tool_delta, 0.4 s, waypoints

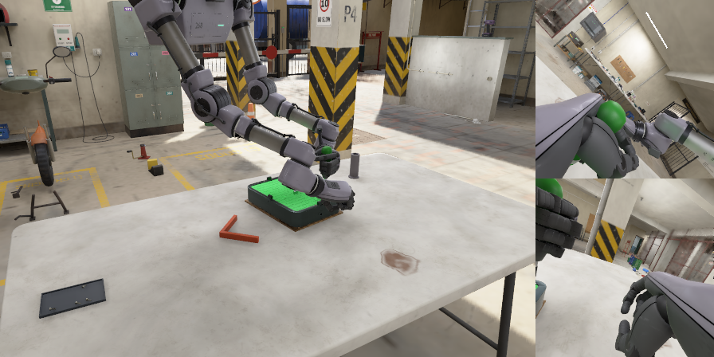R 222 518 1072, 29 91 31, 94 -33 9, 1, tips 15 35 109, 22 59 110, 5 44 74, -11 40 66, -27 38 60. L 152 406 1177, -67 1 -74, -74 1 67, 0, tips 15 -22 123, 19 -28 114, 5 -43 76, -11 -39 75, -26 -36 73. Base. Camera 641, 0 37 93, 100 1 0

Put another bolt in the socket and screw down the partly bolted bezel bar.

R500500500500500500501t500501500i500500500m500500500r500500500l500500500 L497500499500500500500t505482497i499515486m500501497r500499491l500499486 B500500500
